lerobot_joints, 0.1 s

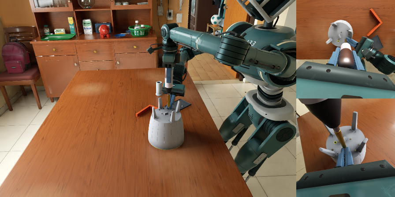R joints 66 28 -83 103 -121 40 11, 473 75 157, 30 71 -63, 92 -39 1, 2. L joints 111 25 -99 88 -70 91 48, 478 88 316, 0 0 -100, -24 -97 0, 36. Torso joints 394. Base. Camera 595 1004 716, -2 -88 -48, -100 3 -3
{"right_j1.pos": 65.8, "right_j2.pos": 27.6, "right_j3.pos": -83.4, "right_j4.pos": 103.0, "right_j5.pos": -120.7, "right_j6.pos": 39.8, "right_j7.pos": 10.7, "right_grip.pos": 2, "left_j1.pos": 111.5, "left_j2.pos": 25.2, "left_j3.pos": -99.1, "left_j4.pos": 88.1, "left_j5.pos": -70.3, "left_j6.pos": 91.3, "left_j7.pos": 47.8, "left_grip.pos": 33, "t1.pos": 394.1, "forward.pos": 0.0, "left.pos": 0.0, "turn_left.pos": 0.0}

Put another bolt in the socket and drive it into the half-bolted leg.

{"right_j1.pos": 65.8, "right_j2.pos": 27.6, "right_j3.pos": -83.6, "right_j4.pos": 102.7, "right_j5.pos": -120.5, "right_j6.pos": 40.0, "right_j7.pos": 10.6, "right_grip.pos": 0, "left_j1.pos": 112.3, "left_j2.pos": 25.1, "left_j3.pos": -100.3, "left_j4.pos": 88.2, "left_j5.pos": -69.5, "left_j6.pos": 90.4, "left_j7.pos": 62.2, "left_grip.pos": 0, "t1.pos": 393.8, "forward.pos": 0.0, "left.pos": 0.0, "turn_left.pos": 0.0}
